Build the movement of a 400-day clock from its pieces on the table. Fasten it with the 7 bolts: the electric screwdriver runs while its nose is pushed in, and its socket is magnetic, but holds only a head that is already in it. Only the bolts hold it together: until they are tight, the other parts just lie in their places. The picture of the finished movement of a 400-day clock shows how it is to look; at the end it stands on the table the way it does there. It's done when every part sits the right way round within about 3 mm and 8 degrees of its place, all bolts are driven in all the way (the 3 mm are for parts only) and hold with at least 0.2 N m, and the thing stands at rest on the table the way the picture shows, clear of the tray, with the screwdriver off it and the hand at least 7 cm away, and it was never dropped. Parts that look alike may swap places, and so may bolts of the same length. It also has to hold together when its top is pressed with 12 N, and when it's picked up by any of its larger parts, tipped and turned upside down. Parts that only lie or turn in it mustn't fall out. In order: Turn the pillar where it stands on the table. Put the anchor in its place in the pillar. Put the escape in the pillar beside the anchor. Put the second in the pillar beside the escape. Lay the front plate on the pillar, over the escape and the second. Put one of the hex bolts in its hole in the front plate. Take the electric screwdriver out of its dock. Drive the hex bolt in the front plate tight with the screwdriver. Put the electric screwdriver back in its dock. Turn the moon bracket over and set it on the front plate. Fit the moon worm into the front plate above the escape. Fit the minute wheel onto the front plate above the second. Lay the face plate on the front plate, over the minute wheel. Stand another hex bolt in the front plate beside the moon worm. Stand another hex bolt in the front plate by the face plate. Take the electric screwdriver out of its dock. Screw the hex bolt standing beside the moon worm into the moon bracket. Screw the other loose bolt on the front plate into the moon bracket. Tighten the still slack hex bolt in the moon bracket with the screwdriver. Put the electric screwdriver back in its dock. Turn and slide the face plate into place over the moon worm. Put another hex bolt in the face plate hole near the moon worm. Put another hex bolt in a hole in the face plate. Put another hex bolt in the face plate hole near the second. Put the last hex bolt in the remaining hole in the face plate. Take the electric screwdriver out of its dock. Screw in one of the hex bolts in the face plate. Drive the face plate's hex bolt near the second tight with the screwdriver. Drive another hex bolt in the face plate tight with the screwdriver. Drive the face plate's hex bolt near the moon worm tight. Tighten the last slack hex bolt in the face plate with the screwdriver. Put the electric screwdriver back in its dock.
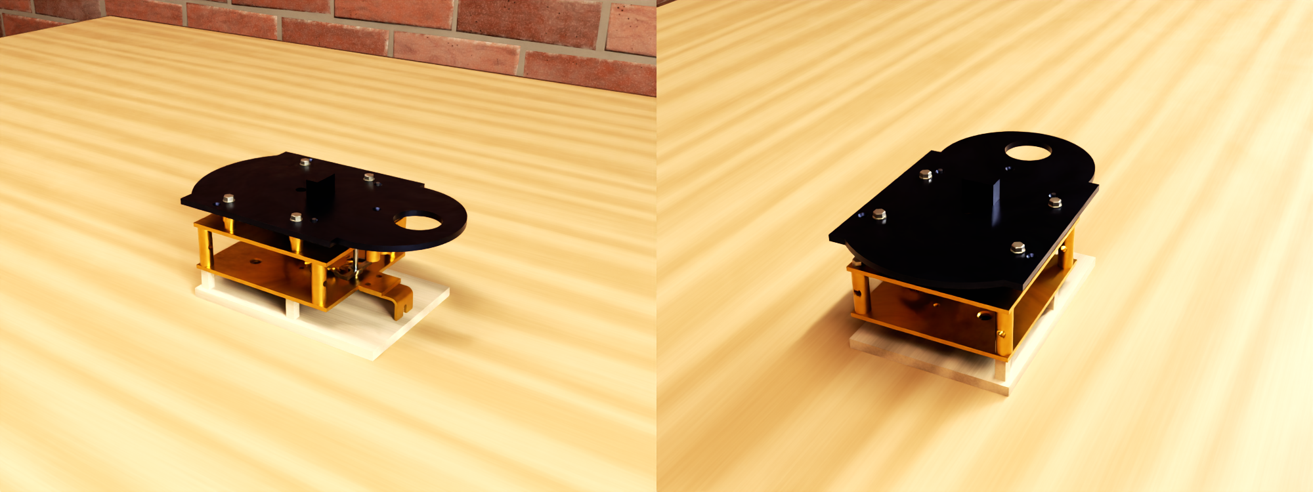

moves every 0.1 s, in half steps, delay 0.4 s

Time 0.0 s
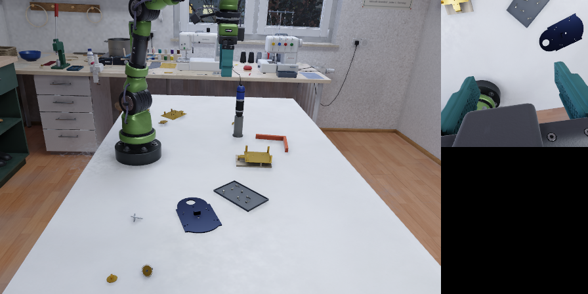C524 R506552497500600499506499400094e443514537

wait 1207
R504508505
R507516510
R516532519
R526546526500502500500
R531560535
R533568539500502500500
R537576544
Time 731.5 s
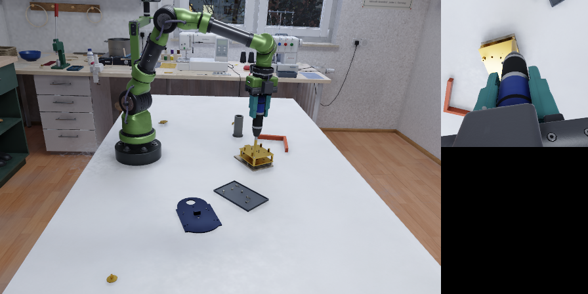C524 R536593525499600498410498457035e461520531

hold
hold
hold
R500504500501500498500
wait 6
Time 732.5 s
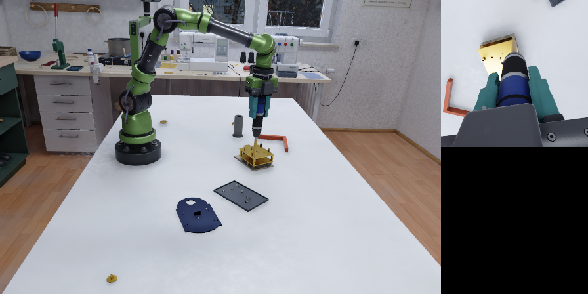C524 R536593525499600498410498457035e461520531

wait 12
R500500500
R500498500
R500492500
R502484501
R502476501
R500476500
R500478500
R502480501
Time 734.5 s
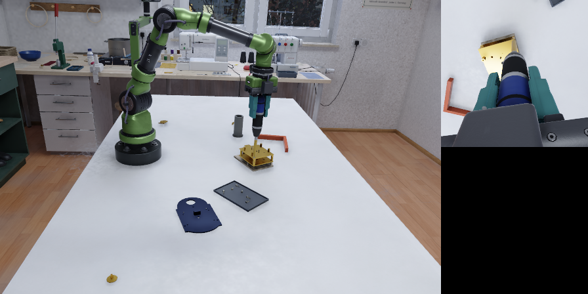C524 R536592525499600498410499457035e461520531

R502484501501500498500
R500488500
hold
hold
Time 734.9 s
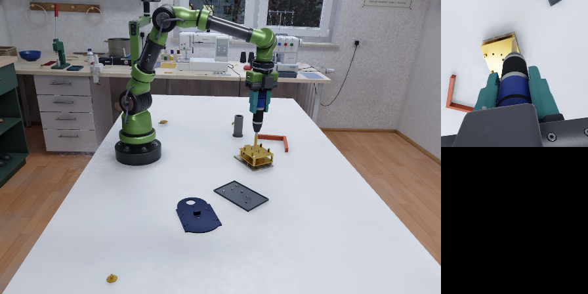C524 R536588525499600498410499457035e460520532

hold
hold
hold
hold
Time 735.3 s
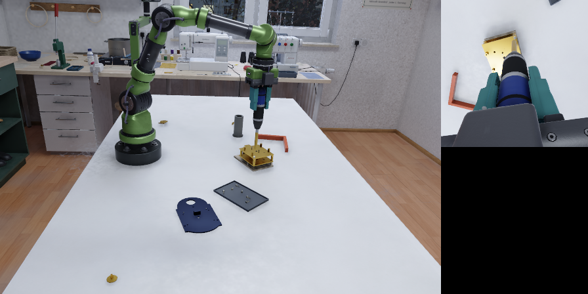C524 R536586525500600499410500457035e460519532

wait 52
R498506499
R497518498
R497524498
R497524498
R498516499
hold
hold
hold
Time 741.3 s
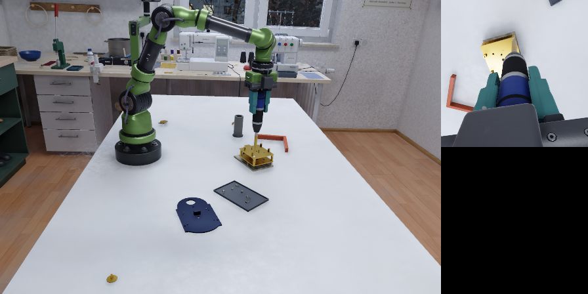C524 R536590525500600499410500457035e460519532

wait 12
R500500500
hold
R500502500
R500504500
R499504502
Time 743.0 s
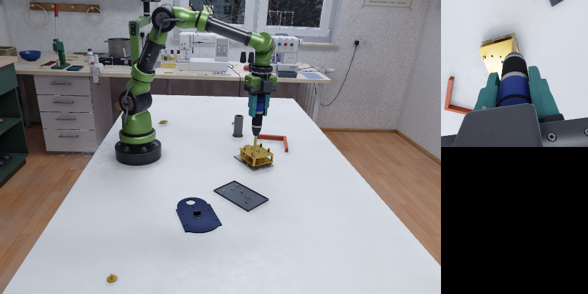C524 R536592524500600499410500457035e460519532

R499502502
R500504503
hold
R500504503
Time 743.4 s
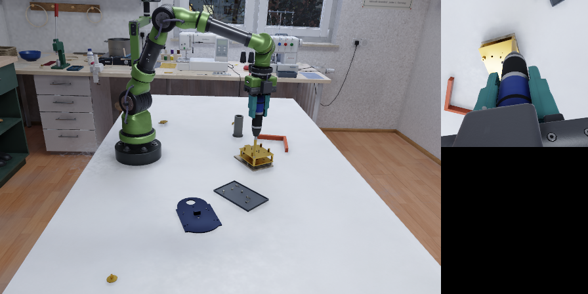C524 R536593524500600499410500457035e460519532

R502504504
hold
R502502504
R504502505
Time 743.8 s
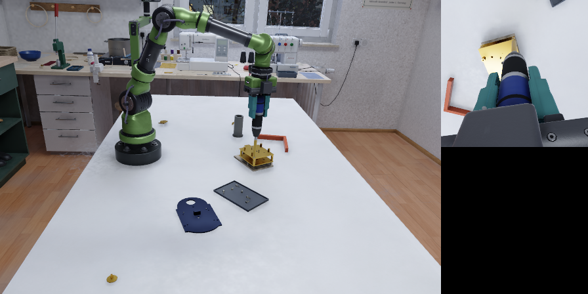C524 R536593525500600498410499457035e460520532

hold
R503504507
hold
R503502507
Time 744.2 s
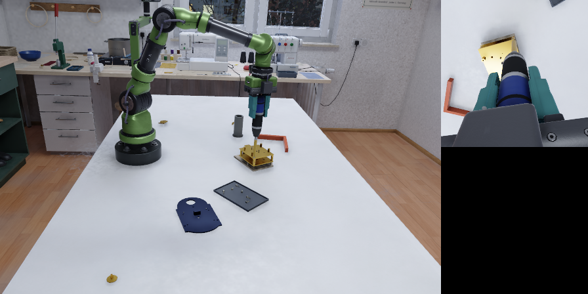C524 R536593525500600498410499457035e461520532

hold
R502502504
hold
hold
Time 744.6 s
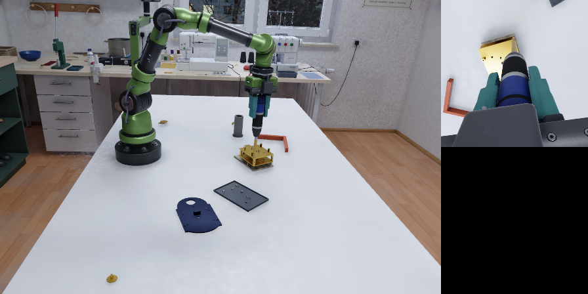C524 R536593525499600497410498457035e461520532

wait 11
R502500504
R502496504
R502490504
R503484502
R503478500
R502476501
R500476500
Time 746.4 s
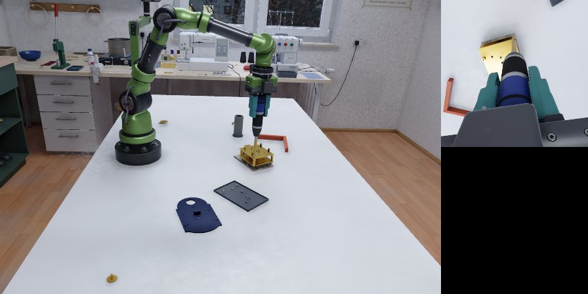C524 R536593526499600498410499457035e461520532

R498480496
R496486495
R499490494
R500494497
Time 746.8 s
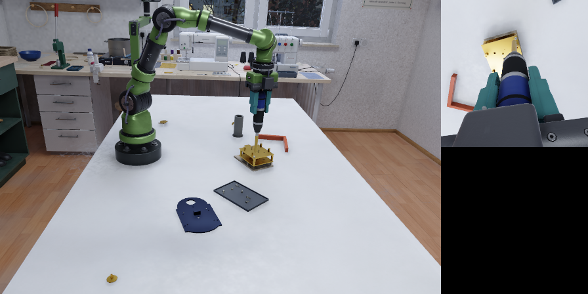C524 R537589526500600499410500457035e460519532

R498496499
hold
hold
hold
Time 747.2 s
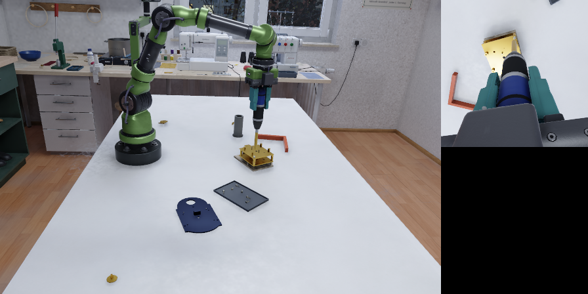C524 R536586525500600499410500457035e460519532

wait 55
R500506500
R500516500
R498524499
R497526500
R499518502
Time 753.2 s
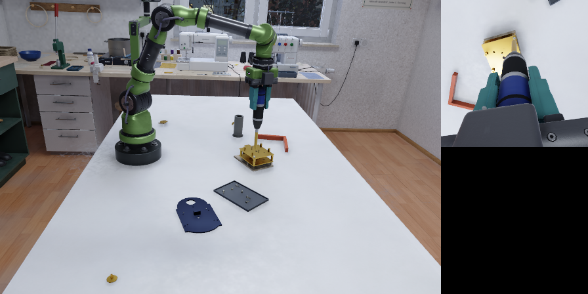C524 R536586525500600499410500457035e460519532

hold
hold
R500498500
hold
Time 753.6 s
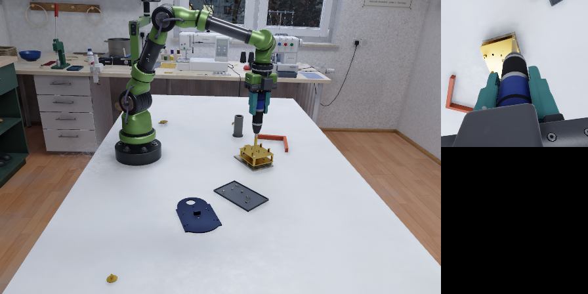C524 R536592525500600499410500457035e460519532

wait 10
R501496498
hold
hold
hold
hold
hold
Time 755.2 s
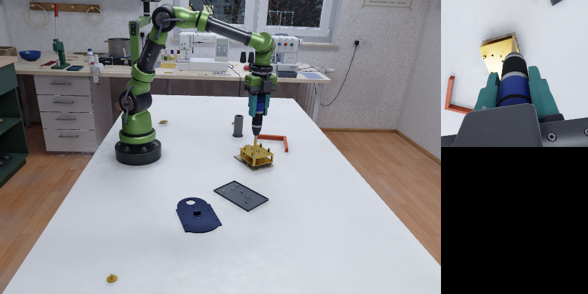C524 R536592525500600499410500457035e460519532

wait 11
R500500500
R500502500
R500504500
R500504500
R500502500
R500502500
R500504500
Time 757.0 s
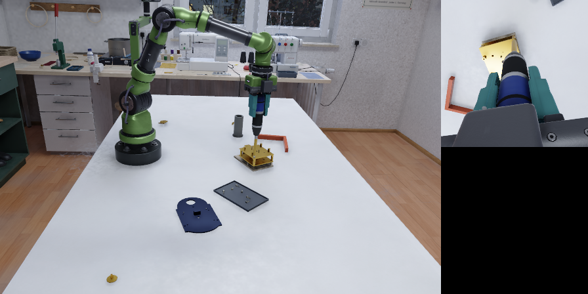C524 R536592525500600499410500457035e460520532

hold
hold
hold
hold
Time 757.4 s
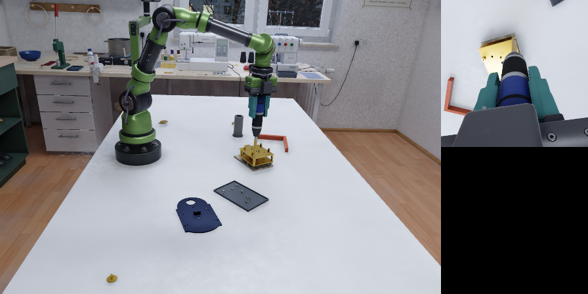C524 R536593525500600499410499457035e460520532

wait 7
R502504501
R502506501
hold
R500508500
R500510500
R500510500
R500512500
R500512500
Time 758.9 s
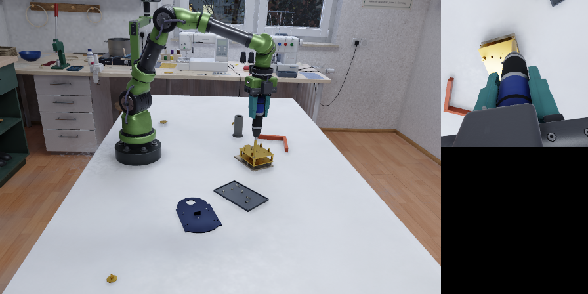C524 R536593525500600498410499457035e461520532

R502512501
hold
R500514500
hold
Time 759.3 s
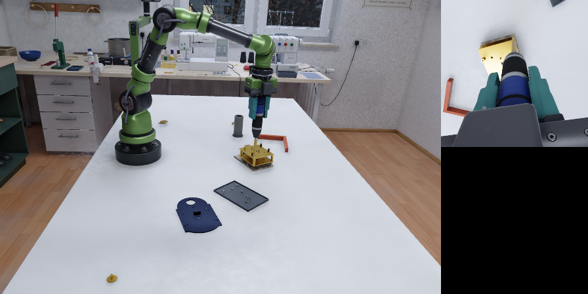C524 R536594525500600498410499457035e461520532

hold
R500516500
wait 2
R502518501
hold
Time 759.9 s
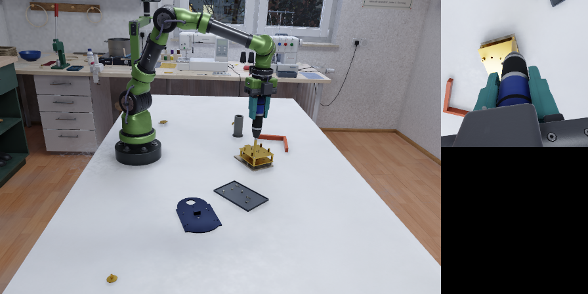C524 R536594525499600498410499457035e461520532

hold
hold
hold
R500520500
hold
hold
hold
R500522500
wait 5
R499524502
hold
R500524500
R500498500
hold
hold
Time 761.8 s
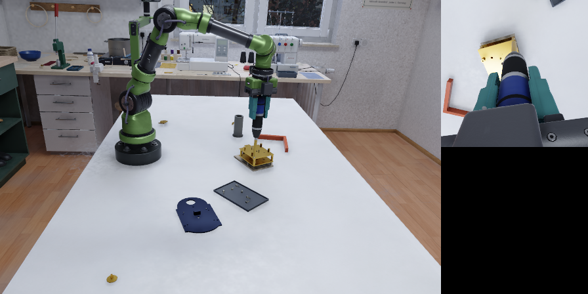C524 R536594525499600498410499457035e461520532

R500504500500500500500
hold
hold
hold
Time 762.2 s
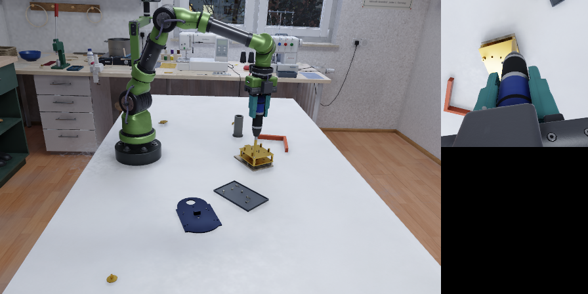C524 R536593525500600498410499457035e461520532

hold
hold
hold
R500504500501500498500
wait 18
R500502500
R500500500
R500494500
R500486500
R501478498
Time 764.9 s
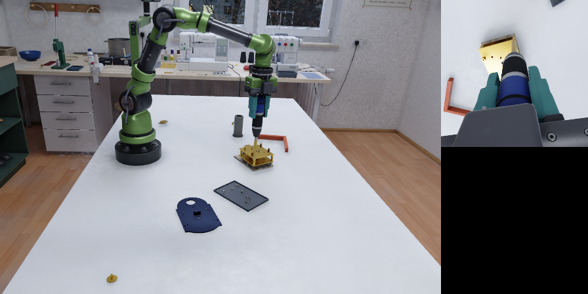C524 R536593525500600498410499457035e461520532

R501474498
R500476500
R500478500
R502482501
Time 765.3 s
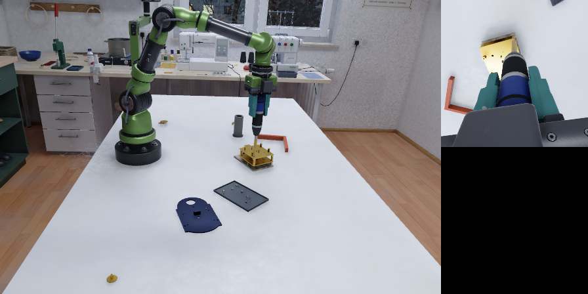C524 R536591525500600499410500457035e460519532

R502488501499500502500
R500492500
R500496500
hold
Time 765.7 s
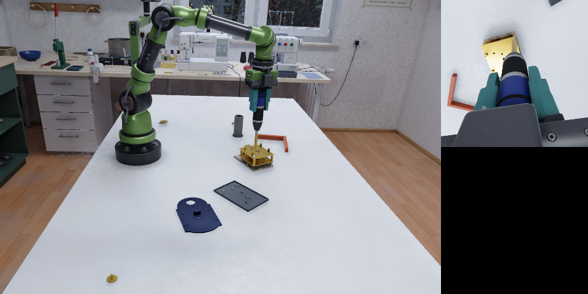C524 R536587525500600499410500457035e460519533

hold
hold
hold
hold
hold
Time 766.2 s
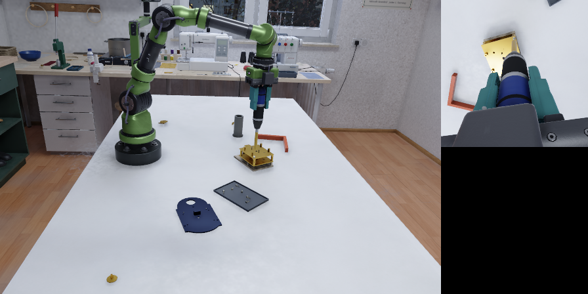C524 R536586525500600498410499457035e460519533

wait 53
R500500500
R500508500
R500520500
R500526500
R498524499
R500512500
hold
hold
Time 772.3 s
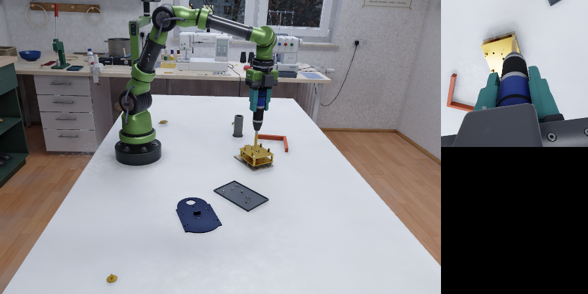C524 R536589525500600498410499457035e460519533

hold
hold
hold
hold
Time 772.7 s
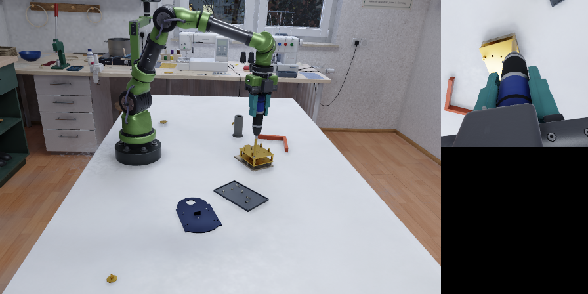C524 R536592525500600498410499457035e461520532

hold
hold
hold
hold
hold
hold
hold
hold
R497498500
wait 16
R500500500
R500502500
R500504500
R500504500
R502504501
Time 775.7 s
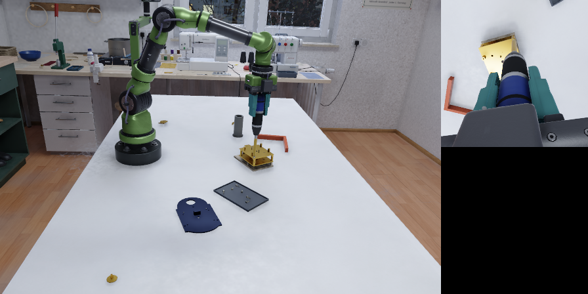C524 R536592525500600498410499457035e460520532

hold
R502502501
hold
R503502502
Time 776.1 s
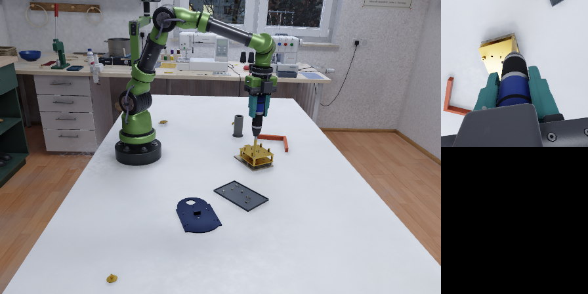C524 R536593525500600498410499457035e461520532

hold
R504502505
hold
R504502505
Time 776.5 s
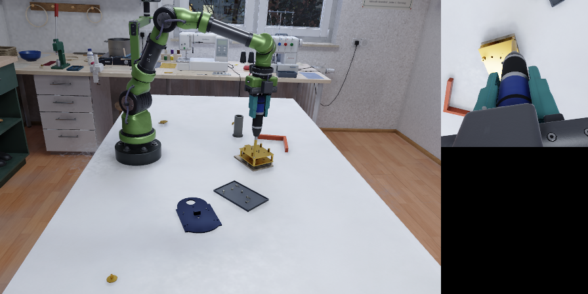C524 R536593525499600497410498457035e461520532

hold
hold
R502502504
hold
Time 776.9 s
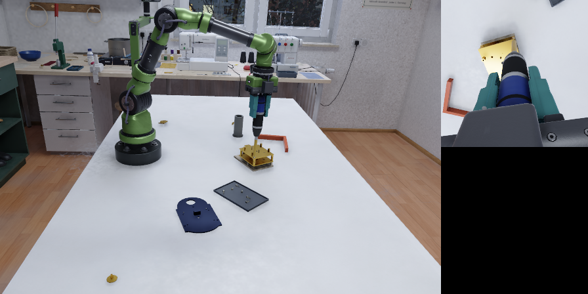C524 R537593525498600497410497457035e462520532

hold
hold
hold
hold
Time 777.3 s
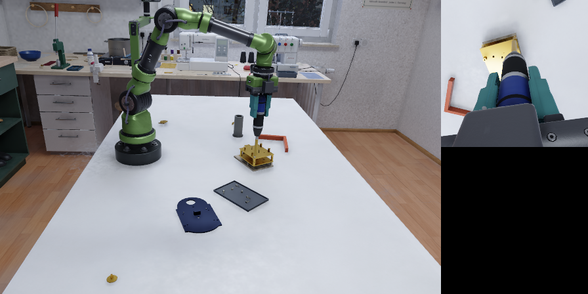C524 R537593526499600497410498457035e462520533

hold
hold
hold
hold
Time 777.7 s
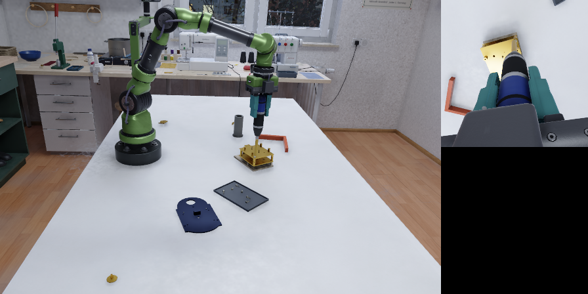C524 R537593526500600497410499457035e462520533

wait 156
R500502500
R500498500
R500494500
R500486500
R500478497
R500474497
R497472498
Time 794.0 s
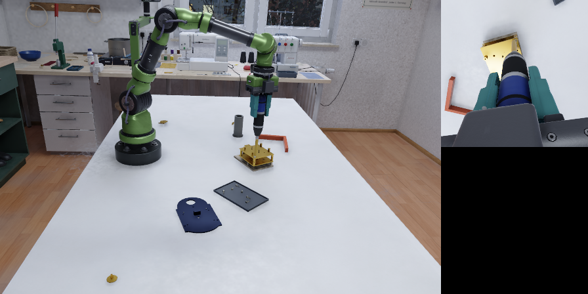C524 R537593526499600498410499457035e462520532

R495472496
R496478495501500498500
R498484496
R498490499
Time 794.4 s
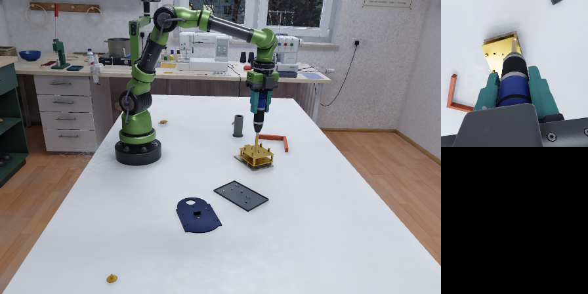C524 R537588526500600498410499457035e461520533

hold
hold
hold
hold
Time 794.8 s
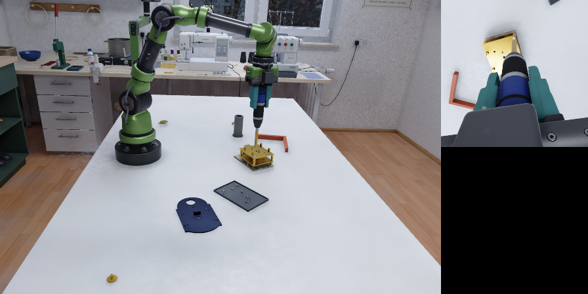C524 R536585525500600499410500457035e459519533

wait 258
R500500500
R500508500
R500516500
R500520500
R499522502
R499522502
